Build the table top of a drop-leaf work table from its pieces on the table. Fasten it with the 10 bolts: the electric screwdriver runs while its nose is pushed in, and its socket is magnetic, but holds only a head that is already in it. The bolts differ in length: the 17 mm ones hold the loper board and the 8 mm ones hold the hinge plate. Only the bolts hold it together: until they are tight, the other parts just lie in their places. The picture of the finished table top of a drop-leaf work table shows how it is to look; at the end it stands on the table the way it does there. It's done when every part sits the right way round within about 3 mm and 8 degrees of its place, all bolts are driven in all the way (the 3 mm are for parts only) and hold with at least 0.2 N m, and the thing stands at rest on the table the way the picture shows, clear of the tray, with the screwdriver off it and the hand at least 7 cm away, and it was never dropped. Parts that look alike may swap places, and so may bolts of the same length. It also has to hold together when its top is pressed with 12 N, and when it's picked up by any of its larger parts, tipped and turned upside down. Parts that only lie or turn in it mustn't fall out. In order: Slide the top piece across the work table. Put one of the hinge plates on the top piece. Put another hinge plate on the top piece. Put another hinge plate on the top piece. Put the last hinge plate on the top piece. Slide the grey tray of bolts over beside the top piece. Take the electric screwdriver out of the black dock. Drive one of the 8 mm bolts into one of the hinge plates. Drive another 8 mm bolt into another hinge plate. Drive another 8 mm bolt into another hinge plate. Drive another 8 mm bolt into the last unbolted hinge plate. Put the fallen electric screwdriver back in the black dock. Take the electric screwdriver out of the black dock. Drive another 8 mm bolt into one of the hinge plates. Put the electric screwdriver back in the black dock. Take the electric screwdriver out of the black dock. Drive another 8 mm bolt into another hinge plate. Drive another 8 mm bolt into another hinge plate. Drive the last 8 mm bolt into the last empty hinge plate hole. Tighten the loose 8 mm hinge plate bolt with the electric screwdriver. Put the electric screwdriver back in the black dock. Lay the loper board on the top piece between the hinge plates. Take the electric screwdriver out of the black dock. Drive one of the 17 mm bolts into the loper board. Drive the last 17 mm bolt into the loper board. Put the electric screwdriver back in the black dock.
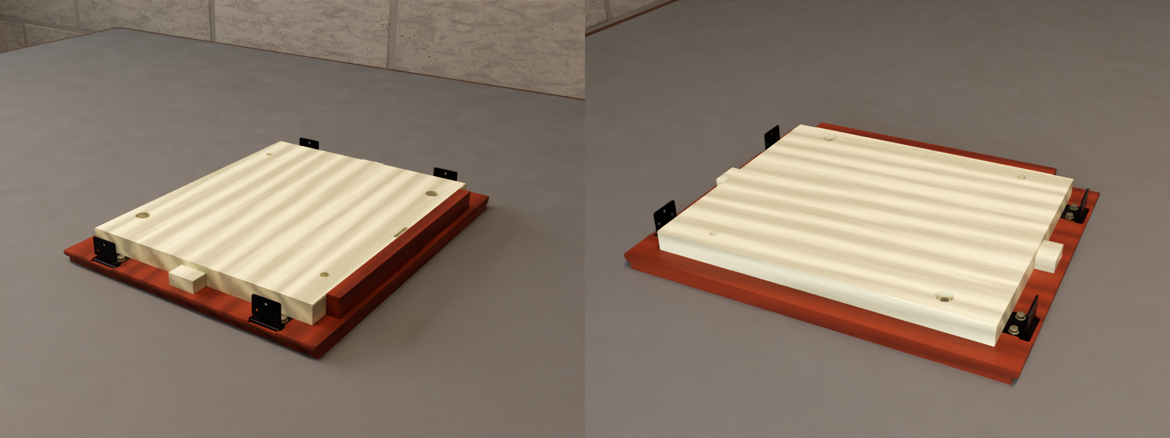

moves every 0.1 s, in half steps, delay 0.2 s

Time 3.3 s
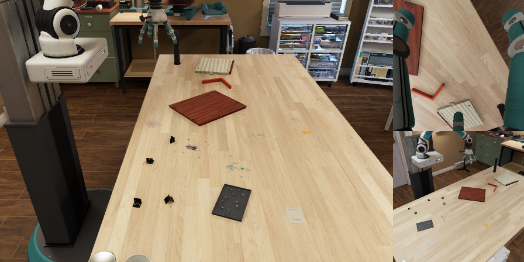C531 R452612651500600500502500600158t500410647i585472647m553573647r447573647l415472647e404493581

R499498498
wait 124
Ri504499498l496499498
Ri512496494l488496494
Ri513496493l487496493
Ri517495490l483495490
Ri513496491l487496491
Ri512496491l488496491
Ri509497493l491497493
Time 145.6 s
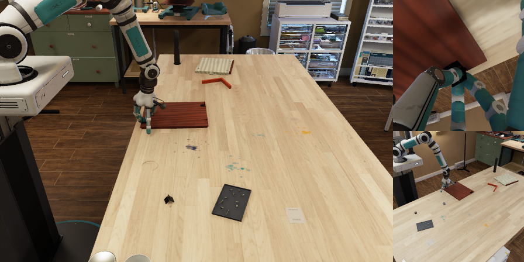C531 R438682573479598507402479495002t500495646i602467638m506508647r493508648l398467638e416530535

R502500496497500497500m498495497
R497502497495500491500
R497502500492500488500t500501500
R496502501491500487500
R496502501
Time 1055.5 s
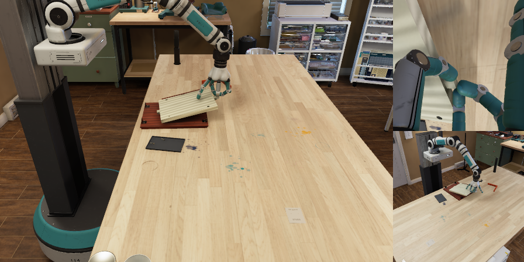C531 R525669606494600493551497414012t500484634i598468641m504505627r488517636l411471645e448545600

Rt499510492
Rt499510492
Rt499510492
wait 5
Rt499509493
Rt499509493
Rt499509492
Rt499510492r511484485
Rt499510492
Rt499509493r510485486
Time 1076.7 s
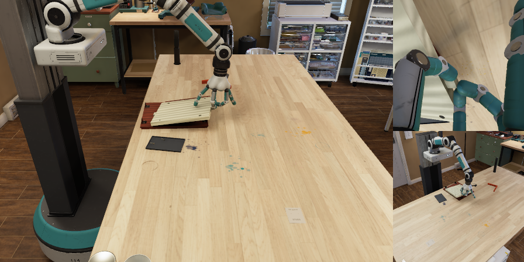C531 R522669579491599493520495402012t500484635i598468641m504505627r490518636l411471645e447541586

R474498504
R486498502r506482487
R494496500
Rr505483487
hold
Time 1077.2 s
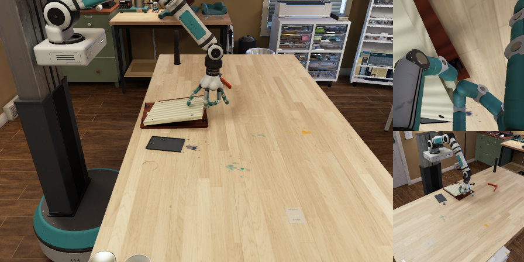C531 R514669580491599493521495402012t500484634i598468641m504505627r489517636l411471645e445536586

hold
Rr505482487
hold
hold
hold
hold
hold
hold
hold
hold
hold
hold
hold
hold
hold
hold
hold
hold
Rt500511491
hold
hold
hold
hold
hold
hold
hold
Rr504482487
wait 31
R507496499r504482488
R523496499
R537496500
R540496500
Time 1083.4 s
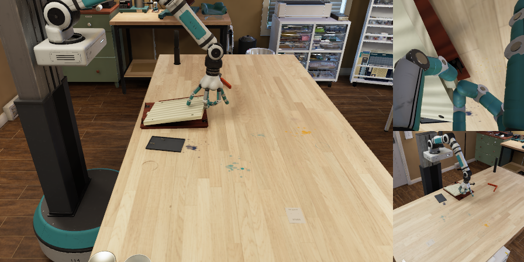C531 R514669580491599493521495402012t500484634i598468641m504505627r489517636l411471645e445536586

R534496499
R528496499
R517496498
hold
hold
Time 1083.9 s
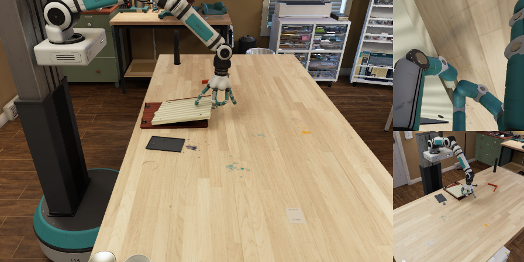C531 R524669580491599493521495402012t500484634i598468641m504505627r489517636l411471645e448544587

hold
hold
R500496500
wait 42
Rr504483488
hold
Rt500512490
hold
hold
hold
R499496498500500500500
hold
Rt500511491
hold
hold
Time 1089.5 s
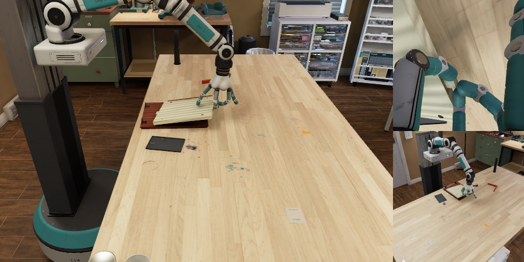C531 R525669580491599493521495402012t500484634i598468641m504505627r489517636l411471645e448545587

Rt500512490
hold
hold
Rt500511491
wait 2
Rt500512490
R495496504500498500500
R495496515500494500500
R491496524500492500500t500511491
R481496524500492500500
R470496518500492500500
R464496510
R461496504
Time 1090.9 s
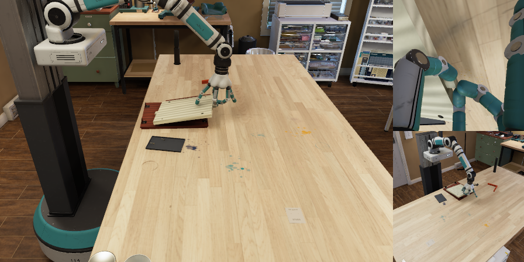C531 R523669585492599492527495404012t500484634i598468641m504505627r489517636l411471645e448543589

R466496501
R476498500
R489496499
hold
hold
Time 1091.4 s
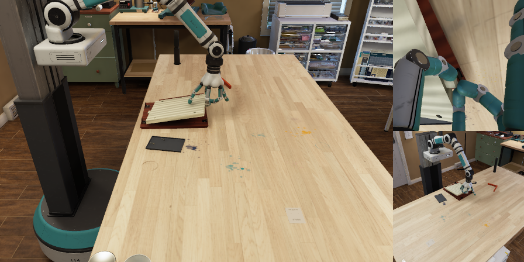C531 R515669586492599492529495404013t500484634i598468641m504505627r488517636l411471645e445536590

hold
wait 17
R497496500500498500500
hold
hold
hold
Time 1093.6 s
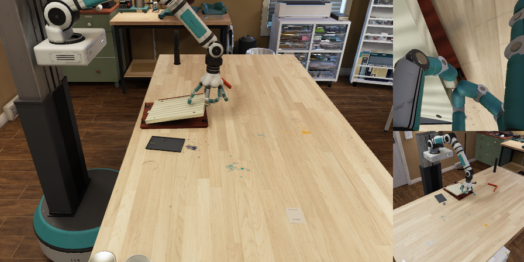C531 R515669587492599492529495405013t500484634i598468641m504505627r488517636l411471645e445536590

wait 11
Rr506484489
hold
Rr506484488
hold
hold
hold
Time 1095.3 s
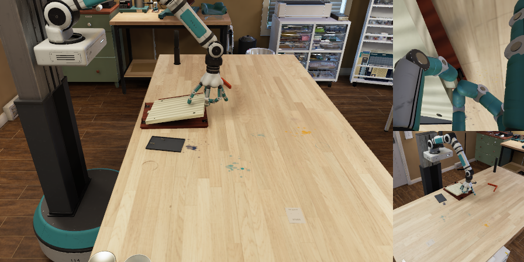C531 R515669587492599492529495405013t500484634i598468641m504505627r488517636l411471645e445536590

hold
hold
Rr506483487
hold
hold
hold
hold
hold
Rr507483487
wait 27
Rr508483487
Rr508483486
hold
hold
hold
Rr508484486
Rt500510492
hold
hold
hold
hold
hold
hold
hold
hold
hold
hold
hold
hold
hold
Rr509484486
hold
hold
hold
hold
hold
hold
hold
hold
hold
hold
hold
hold
hold
hold
hold
hold
Rt499510493
Rt499510493
Rt499510493
hold
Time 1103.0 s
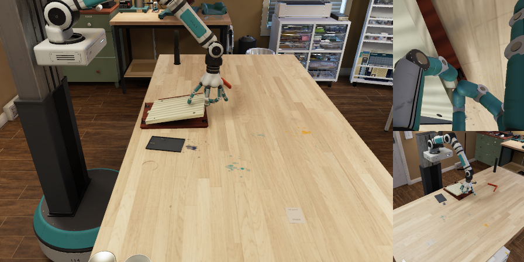C531 R515669587492599492529495405013t500484634i598468641m504505627r488517636l411471645e445536590

Rt499510492r509484485
Rt499510492
hold
Rt499510493r509484486
Rt499510493
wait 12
Rr510484486
hold
hold
hold
hold
Rt499510493
Rt499510493
Rt499510493
hold
hold
hold
hold
hold
Rt499510492r510484485
R495494507500498500500t499513489m498498497r512482482
R490488516500492500500t499514489m498497497r512481481
R487484525500490500500t499513489
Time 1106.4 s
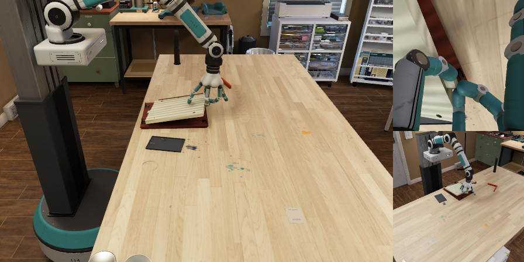C531 R515669587492599492529495404012t500484634i598468641m504505627r488517636l411471645e445536590

R485484529500488500500t499513489
R485484529500488500500t499513489
R481488524500490500500t499513489
R483494514501494502500t499513489
R484508503t499513490m500500501
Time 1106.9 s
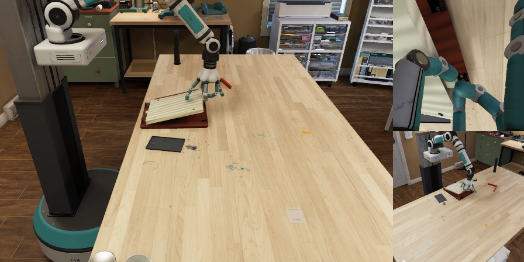C531 R512666593493599491537494407010t500485634i598468641m502502625r489518636l411471645e444532594

R493520498500498503500t499513490
R500530497498498504500t499513489
R507534499498500504500t499513490
R507534499500500503500t499513490m500500499
R506530498500500503500t499513490
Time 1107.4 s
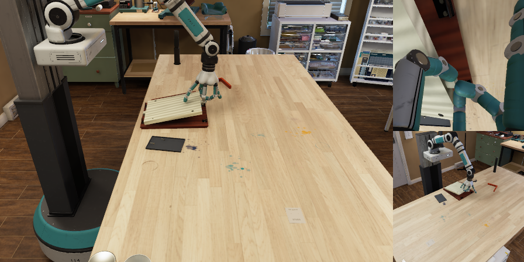C531 R510671595490599490540495409010t500485634i598468641m502502626r489518636l411471645e444534595

R506528498500500503500t499513490
R504526499500500506500t499513490
R503522497t499513490m500500501
R502518499500498503500t499512490
R502510499t499512490
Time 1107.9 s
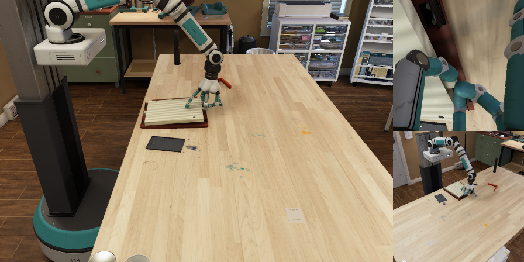C531 R512680595486599490540497408010t500485634i598468641m502502625r489518636l411471645e448545596

R500506500t499512490
R499504498500500500500t499513490
R499504498t499513490m500500499
Rt499513490
Rt499513490
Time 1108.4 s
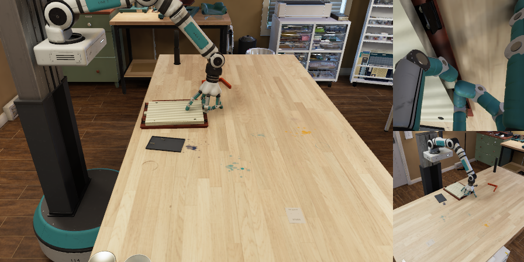C531 R512683595485598490540497409010t500485634i598468641m502502626r489518636l410471644e449549596

Rt499513490
Rt499513490
Rt499513490
R499506498t499509493i499500500r508485487
Rt500503498i501500500r503495497
Rt500499500r500501500l501500500
Ri501500500m501501500l501500500
Rt500499500i499501501r499502500l501500500
Rt500498500m501502500
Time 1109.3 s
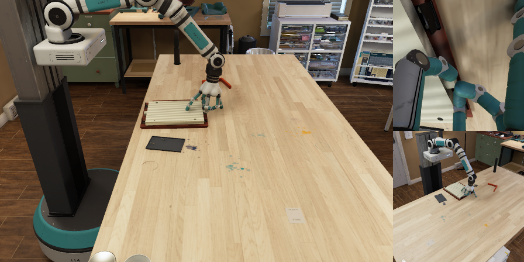C531 R512683595485598491540498409010t500484634i598467641m502502625r489518636l409470644e449550595

Rt500496500i501501500m502503501r497503500l501501501
Rt500494499i503500498m507510503r496504498l494499497
Rt500493499i510498493m509513506r496503498l487496493
Ri516496488m509512506r498501498l486496492
Rt500498499i517496486r500498498l485495490
Rm503505503r501498499
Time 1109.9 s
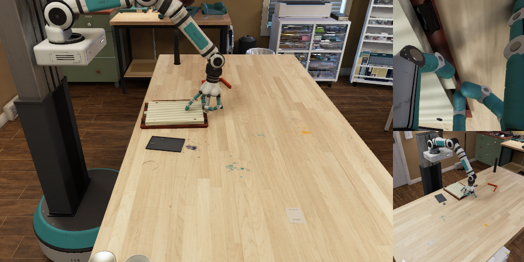C531 R512683595486599491541498409026t500477633i598467641m508511627r485522634l403468641e449550595

hold
Ri502499497l498499498
R496496498m501501500l498499498
R496492498l498499498
R497484497i504499496
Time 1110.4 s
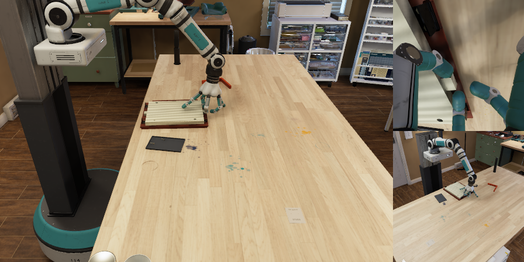C531 R512684595485598490540497409033t500476632i612464630m514519632r486520633l389464631e449550596

R499474498i504499496l499500499
R499462498
R499448498
R497444497i504498496
R500454497l498499498
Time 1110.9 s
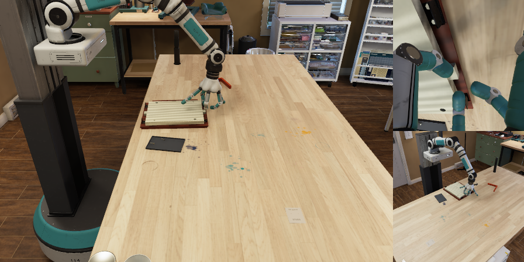C531 R512677595485598490540497409033t500476632i611464631m514520632r486520633l389464631e448546596

R499468498i503499497
R499484498i500500499
Ri499500501l499500499
hold
hold
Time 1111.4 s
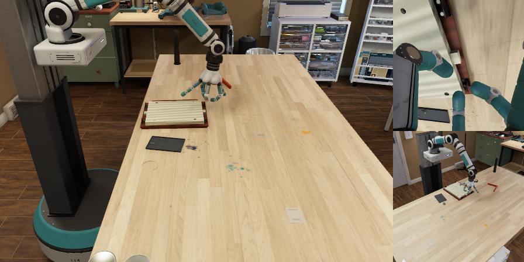C531 R512669595485598490540497409033t500476632i613463629m514520632r486520633l387463629e446538595

hold
hold
hold
Rl498499498
hold
hold
Rl499500499
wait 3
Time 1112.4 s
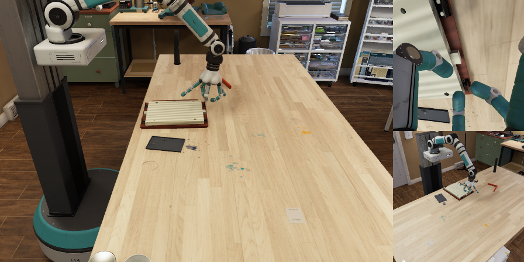C531 R512669595484598490540497409033t500476632i613463629m514520632r486520633l388463630e446539595

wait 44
Rt500499501m501501501
Rt500489509i495502505m506509509r494508508l503501503
Rt500469516i486505511m519526517r481526516l512504509
Rt500449514i478507515m528538515r471539515l521507514
Rt500452506i478507513m531543505r468543505l521507512
Rt500467498m521529498l513504506
Rt500484496m511515496l504501500
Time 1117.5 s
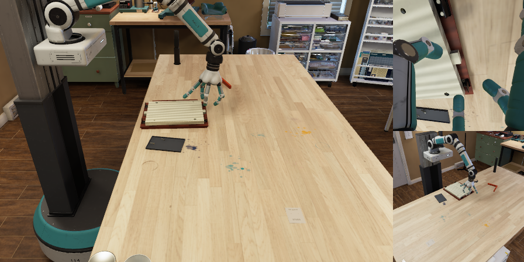C531 R512669595484598490540497409093t500444649i600467639m532544649r469544649l402468641e446539595

hold
hold
Rt500499500
R497496497500502500500t500502500i498501499m499499499r501499499l500500499
R496496493499510498500i498501500m499499500
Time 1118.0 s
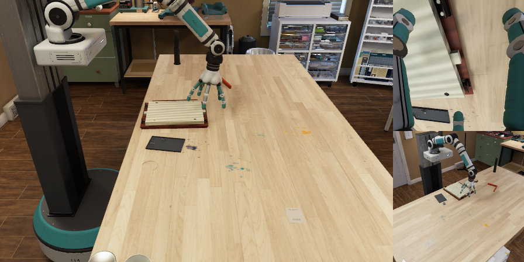C531 R512669595484598490540497409158t500410646i586472647m553573647r447572647l416473647e446539595

R491494487499522496500
R487494479498536494500t500504500i497501500m498497500r502498500l504501500
R485492473495546491500t500504501i494502502m496495502r504495502l506502502
R482492470496550490500t500514504i479507505m487482505r513482505l520507505
R482492468496554490500t500519503i472509504m483476504r517476504l528509504
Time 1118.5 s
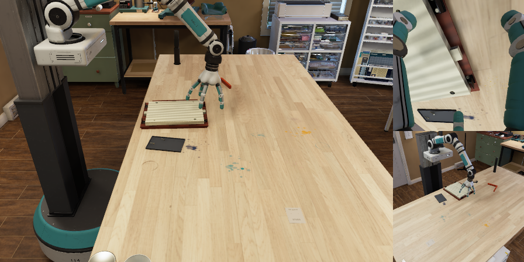C531 R511668593485599491525495403158t500413647i583473647m551571647r449570646l417473647e445536594

R483492465498556491500t500526502i462512501m477468501r523468501l538512501
R482490468498554491500t500522499i469510497m481474497r519474497l531510497
R482490468498554491500t500519497i476508494m485479494r515479494l524508494
R482490468498556491500t500499496i513496496m508511496r492511496l486496496
R482492468501556492500t500489498i524492499m515520499r485520499l476492499
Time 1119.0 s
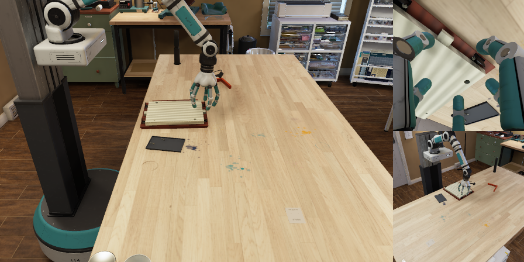C531 R507667585490599494479492403092t500439650i548484651m530541651r470541651l452484651e443530588

R482492468501554492500t500506500i504499500m502503500r498503500l497499500
R482490468500554494500t500510500i495502499m497496499r503496499l505502499
R482490470500554494500t500498499i504499499m502503499r498503499l496499499
R483492472502550493500t500490499
R486494475502544496500t500501500i500500499m500500499r500501500l501500500
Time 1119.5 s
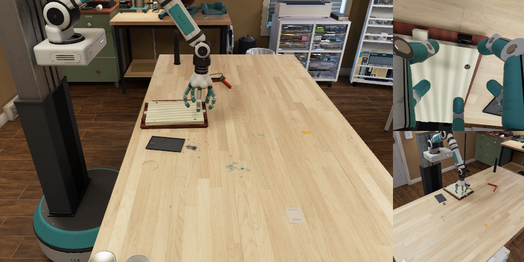C531 R502665576495600497429495430082t500451647i547485647m529540647r471539647l454485647e439524583

R490494479502532496500t500503500i498500500m499499500r501499500l502501500
R494494487500520497500t500499500i501500500m501501500r499501500l499500500
R495496494500510500500t500494500i505498500m503504500r497504500l495498500
hold
Rt500498500
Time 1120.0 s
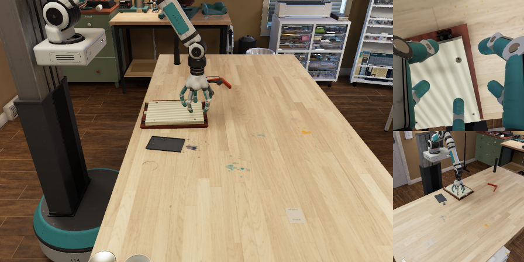C531 R500663571499600500409499459090t500447647i550484646m531543646r469543647l450484647e437521579

hold
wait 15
R496500498
R485508495498500504500
R471518491496500511500
R456530486493502517500
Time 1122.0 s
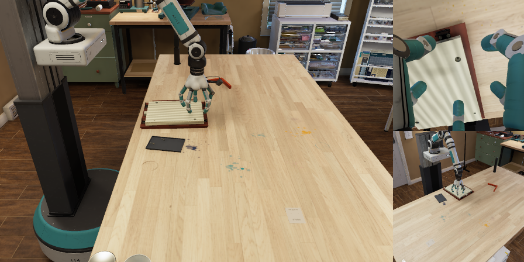C531 R499663570499600499408498461099t500442647i555482646m534546646r466547647l445482647e437521579

R445538482490502522500
R447536482492500521500
R460530487493500517500
R476522491
R492514497497500503500
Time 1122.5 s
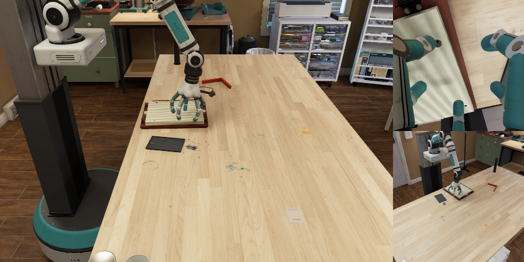C531 R487672566482598493409481462099t500442647i555482646m534546646r466547647l445482647e440526578

R497508500
R497506500
R499506498
R499508498
R498506501t500498500
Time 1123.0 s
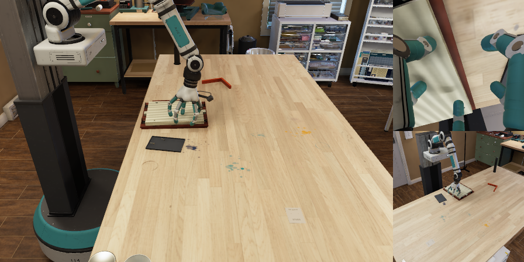C531 R485676566480597491410478463099t500443647i555482646m534546646r466547647l445482647e442529578

R497506503
R495506504t500496501
R493504504t500495501
R492504507t500494501
R492506507t500494501
R492504507t500494501
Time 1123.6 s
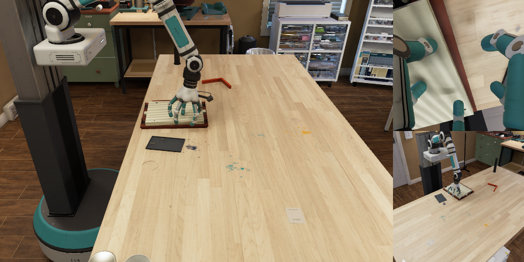C531 R485676566481598491409479463098t500445646i555482646m534546646r466547647l445482647e442529578

R492504507t500493501
R491506502
R490506498t500493500
R492506497
R496506493
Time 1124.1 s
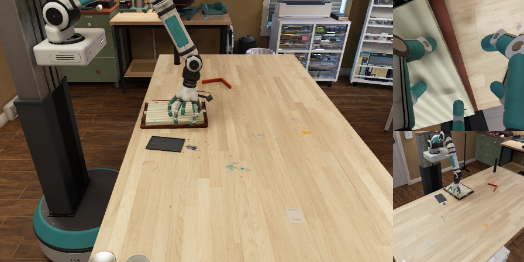C531 R485676566481598491409479464099t500443647i555482646m534546646r466547647l445482647e442529579

R500506494
R505504496t500496501
R506504500
R505504503
R502504506t500493501
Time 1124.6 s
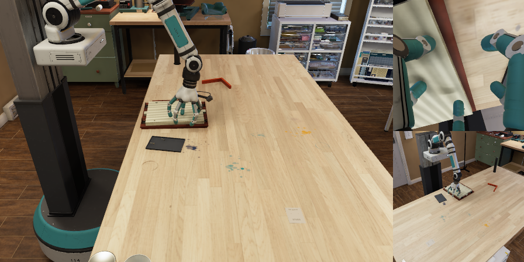C531 R484676566481598491410479462099t500442646i555482646m534546646r466547647l445482647e442529578

R498504507
R492506507500500503500t500490501
R488506505
R490506501t500490501
R496506498t500491500
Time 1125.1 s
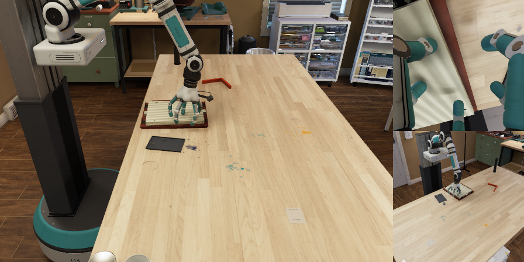C531 R485676566481598492410479463098t500445647i555482646m534546646r466547647l445482647e442530579

R497506497
hold
hold
hold
hold
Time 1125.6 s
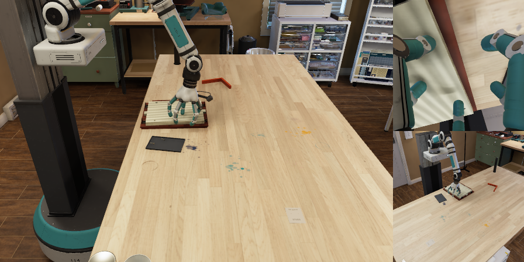C531 R485676566481598492410479462100t500442646i555482646m534546646r466547647l445482647e442529578

hold
R497498500
R497488500
R508474503500500497500
R526462509505500490500
R543456513507500483500t500502500
R554456514509500476500t500506500
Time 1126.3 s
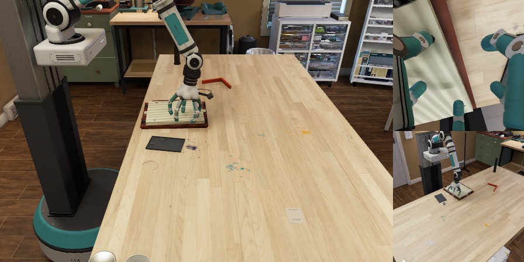C531 R486673567482598492409481462104t500435647i555482646m534546646r466547647l445482647e441527579

R552462513510500478500t500506500
R539474508507500483500t500504500
R522486504505500490500
R507494502
hold
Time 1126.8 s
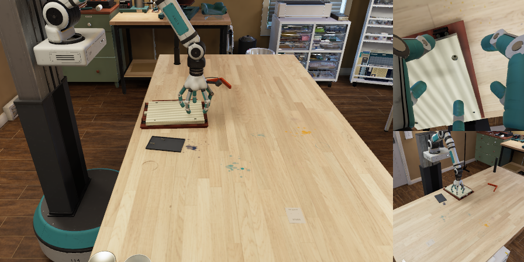C531 R499664570499600499408499461100t500441647i555482646m534546646r466547647l445482647e437521579

hold
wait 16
R496500498
R483510496497500505500
R468520491495500512500
R454532487492500518500
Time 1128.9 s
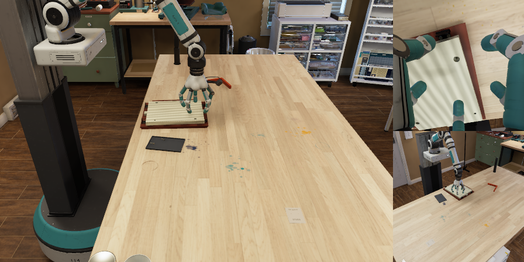C531 R499663570500600500408500461100t500442647i555482646m534546646r466547647l445482647e437521579

R446538484490500522500
R451534487492500521500
R464526492493500517500
R480520496
R493514498
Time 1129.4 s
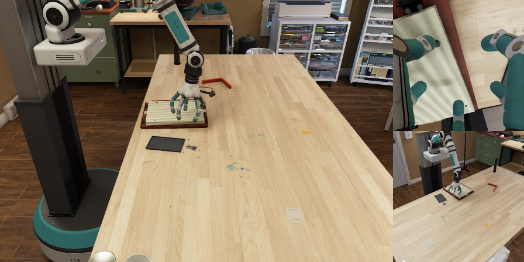C531 R487673567482598493409480462100t500442647i555482646m534546646r466547647l445482647e440526579

R496508498
R496508498498500501500
R497512500
R499510498
R496506498
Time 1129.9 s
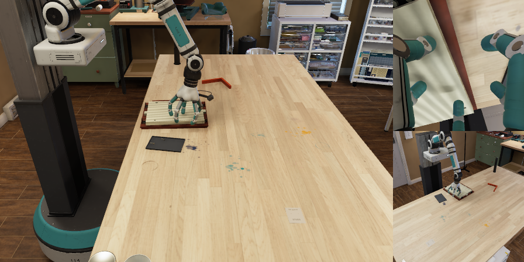C531 R485675566480598491410478463099t500443647i555482646m534546646r466547647l445482647e442529579

R493506498t500496500
R490504498t500495500
R490504498
R490504498t500496501
R490504498
